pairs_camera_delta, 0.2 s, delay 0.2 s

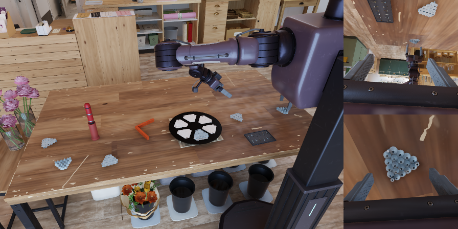R 733 -71 1528, 1 82 58, 1 58 -82, 103. L 275 -127 1222, 76 43 49, -20 -56 80, 100. Base. Camera 1644, -1 -82 -58

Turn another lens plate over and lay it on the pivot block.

R: position x=-7 y=+11 z=+3 rotation rx=-0.3 ry=-11.6 rz=-8.0 grip=-13 | L: position x=+0 y=+0 z=+0 | base forward=+0 left=+0 turn_left=+0.0
